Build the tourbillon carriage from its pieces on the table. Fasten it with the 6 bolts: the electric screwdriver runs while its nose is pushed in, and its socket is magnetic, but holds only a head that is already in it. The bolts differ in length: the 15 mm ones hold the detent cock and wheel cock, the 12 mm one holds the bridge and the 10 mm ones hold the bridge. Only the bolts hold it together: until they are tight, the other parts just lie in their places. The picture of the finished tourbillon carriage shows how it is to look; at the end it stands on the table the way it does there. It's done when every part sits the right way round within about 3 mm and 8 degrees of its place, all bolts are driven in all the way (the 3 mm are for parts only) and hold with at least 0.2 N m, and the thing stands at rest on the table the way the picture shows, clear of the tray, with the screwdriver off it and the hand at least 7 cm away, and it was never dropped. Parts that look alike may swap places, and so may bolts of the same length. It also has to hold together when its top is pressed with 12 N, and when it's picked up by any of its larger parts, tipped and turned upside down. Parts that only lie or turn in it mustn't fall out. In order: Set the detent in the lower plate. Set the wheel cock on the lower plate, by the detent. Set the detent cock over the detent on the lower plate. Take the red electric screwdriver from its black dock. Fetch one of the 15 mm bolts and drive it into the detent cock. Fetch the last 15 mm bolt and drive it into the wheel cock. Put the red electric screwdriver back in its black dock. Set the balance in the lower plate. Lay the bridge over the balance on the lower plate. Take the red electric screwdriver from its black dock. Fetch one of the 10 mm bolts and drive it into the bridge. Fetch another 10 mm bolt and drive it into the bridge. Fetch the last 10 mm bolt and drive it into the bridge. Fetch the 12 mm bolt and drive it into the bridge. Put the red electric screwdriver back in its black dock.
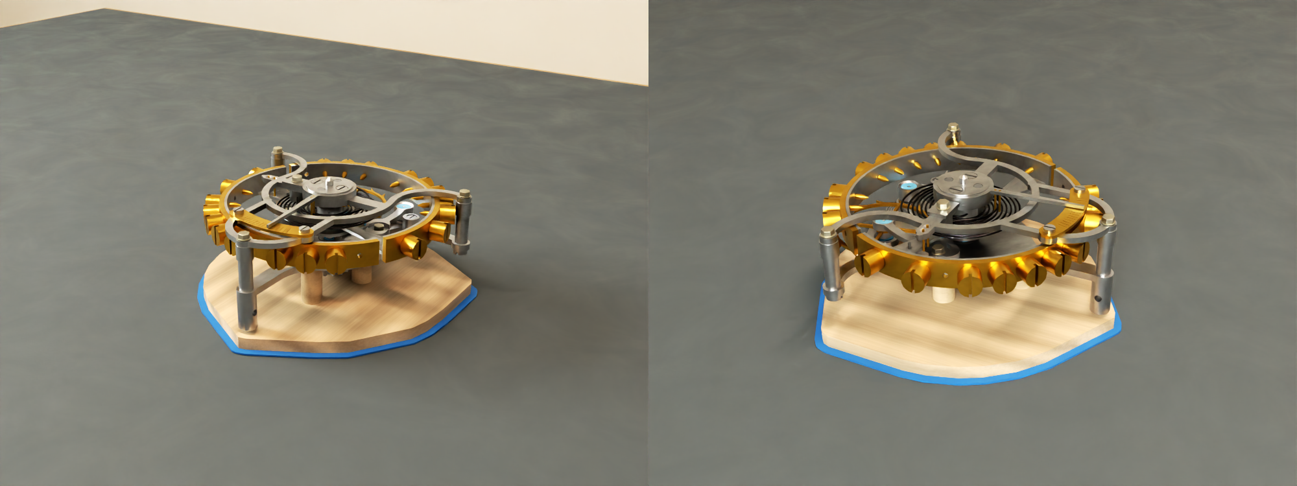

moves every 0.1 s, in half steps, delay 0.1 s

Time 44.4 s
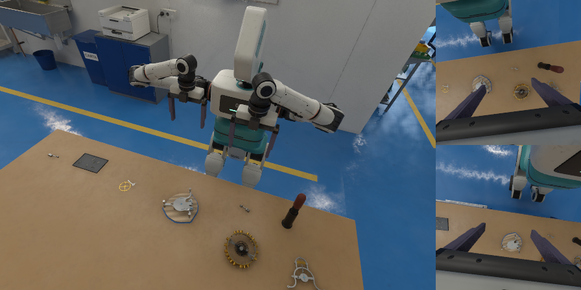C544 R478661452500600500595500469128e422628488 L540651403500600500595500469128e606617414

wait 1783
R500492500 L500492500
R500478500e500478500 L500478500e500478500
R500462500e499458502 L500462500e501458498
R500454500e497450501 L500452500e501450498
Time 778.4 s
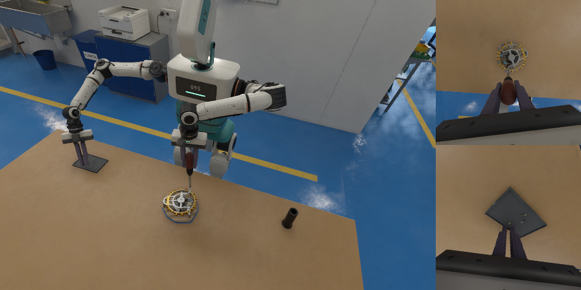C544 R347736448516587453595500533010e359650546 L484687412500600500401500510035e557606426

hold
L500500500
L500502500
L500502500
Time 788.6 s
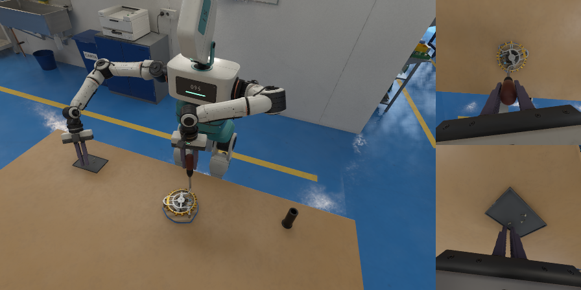C544 R346736448515587453595500530010e359650546 L484689412500600500400500510035e557609424

R499508497511530502500 L501510498
R497508498510534504500
R497510498508526502500
R498510499 L500508500
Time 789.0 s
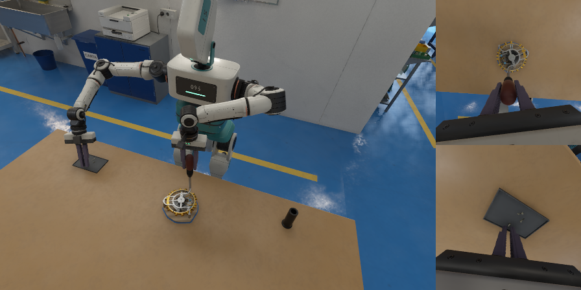C544 R346738447504590457600500508010e359650545 L484690412500600500400500510035e557609424

R500510500
R500508500 L500510500
R500506500
hold
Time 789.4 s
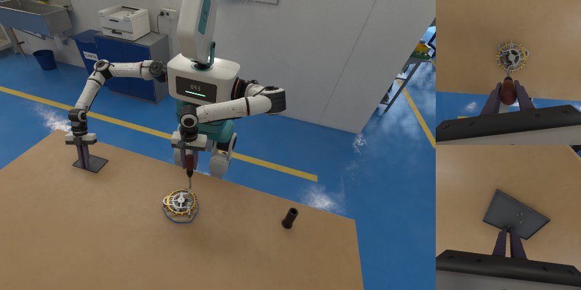C544 R346739447503591458600500507010e359651544 L484690412500600500400500510035e557609424

hold
R500504500500502500497 L500510500
hold
R500506500500500500497
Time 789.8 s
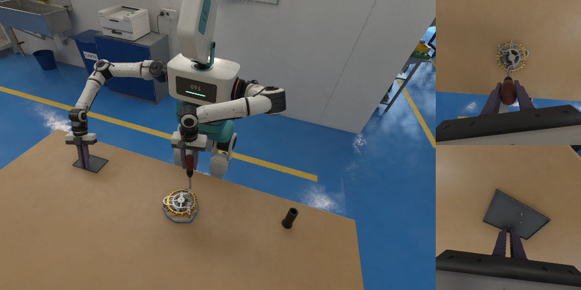C544 R346739447503590457600500506003e359651545 L484690412500600500400500510035e557609424

R500506500500498500497
L500510500
hold
R500506500503500499504 L500510500
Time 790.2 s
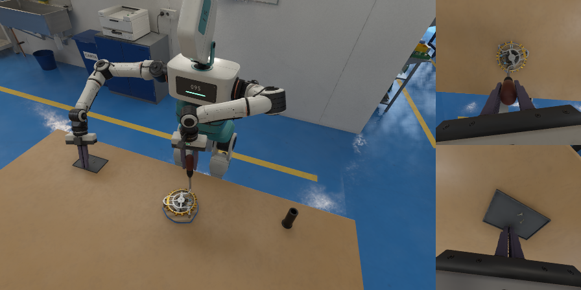C544 R346739447503590457600500507003e359651545 L484690413500600500400500510035e557609424

hold
L501510498
R500504500500500500500
R500504500500500500504
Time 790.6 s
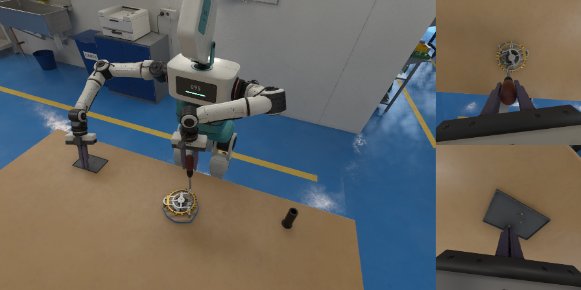C544 R346739447503591458600500507002e359651544 L484690412500600500400500510035e557609424

L500510500
hold
hold
hold
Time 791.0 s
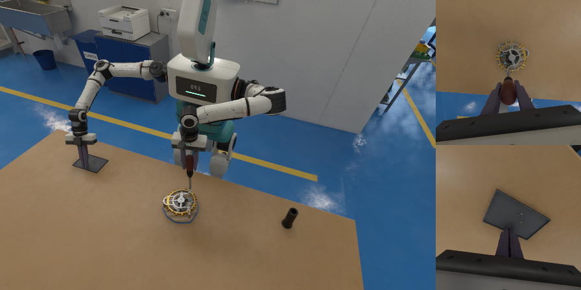C544 R346739447503591458600500507002e359651544 L484690412500600500400500509035e557609424

hold
hold
hold
R500498500 L500500500
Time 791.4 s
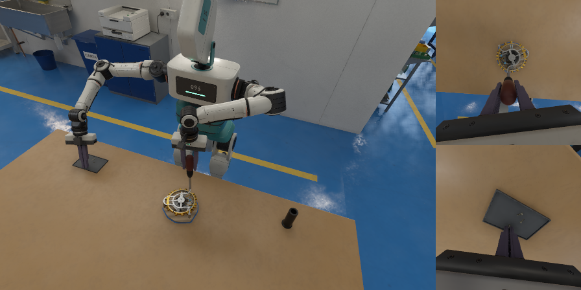C544 R346739447503591458600500507002e359651544 L484690412500600500400500510035e557609424

R500486500 L500482500
R500468500 L502462501
R500456500 L501442503
R500456500 L500438504
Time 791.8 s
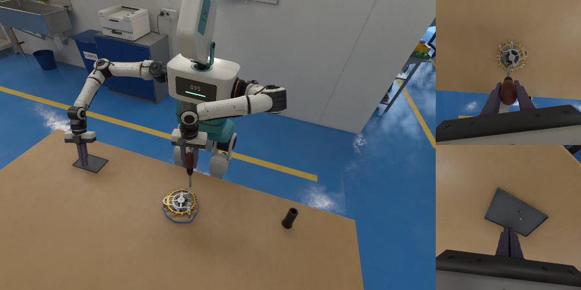C544 R346734448503591458600500507002e359650545 L484685413500600500400500510035e557608425

R500464500 L500448504
R500476500 L500466504
L499484502
L500496500
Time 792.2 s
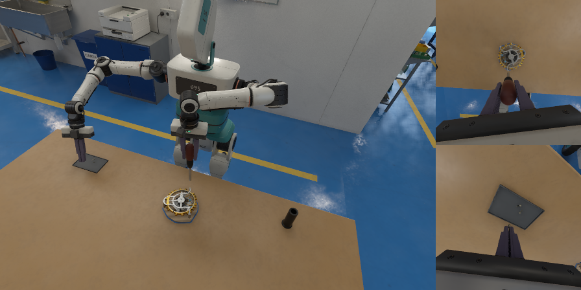C544 R346727448503591458600500507002e359647547 L484675413500600500401500510035e558604427

hold
R500500500
hold
hold
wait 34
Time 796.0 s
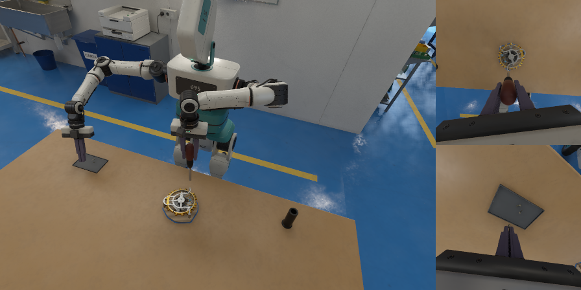C544 R346727447503591458600500507002e359647547 L484675413500600500400500510035e558604427

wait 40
R508486498499494502500 L500496500
R518468497498488503500 L500492500
R536464494496474510500 L500490500
R556470490494458513500 L499490502
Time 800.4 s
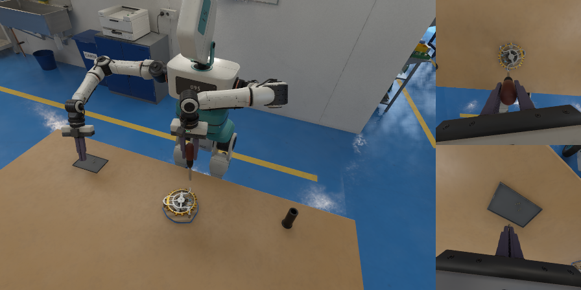C544 R348724447504590457599501511002e359646548 L484675413500600500400500510035e558604427

R561480486493450515500 L499488502
R557488488491448515500 L497486501
R557494488490448517500 L496486502
R557494488490450517500 L493486503
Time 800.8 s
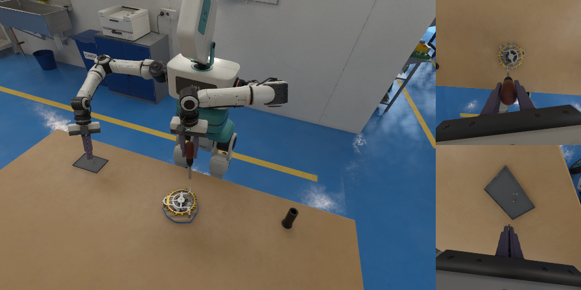C544 R360719445509589455588514545002e359646549 L484673413500600500400500510035e558603427

R556496485490450517500 L491486504
R554498484487448518500 L490486505
R555498487487450518500 L487486506
R556496490487450518500 L484486507500498500500
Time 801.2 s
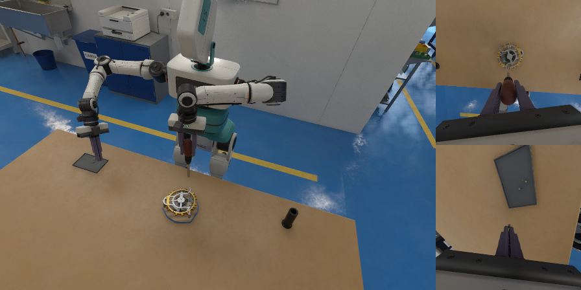C544 R374718441516586451557532576002e359647547 L482669415500600500401500510035e555601428

R557496488484450518500 L481488507
R555498487483452520500 L480490509
R557498488483452520500 L480490509
R557496488483452520500e498502485 L479490508
